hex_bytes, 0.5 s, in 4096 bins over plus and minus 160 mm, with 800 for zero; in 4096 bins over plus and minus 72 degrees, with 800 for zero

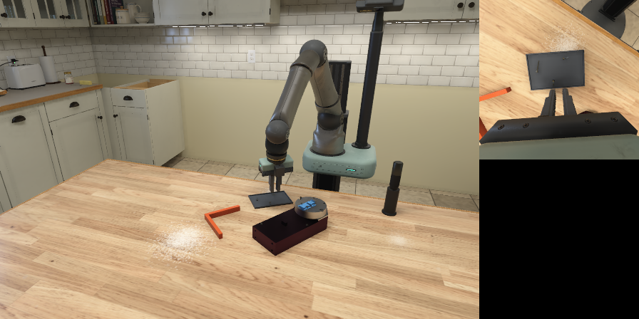R 118 534 1014, 0 99 14, 97 -4 24, 13. Base. Camera 608, -1 38 92, 100 2 0

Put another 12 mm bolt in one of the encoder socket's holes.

8D8776A4C8306CF8FAE21800800800
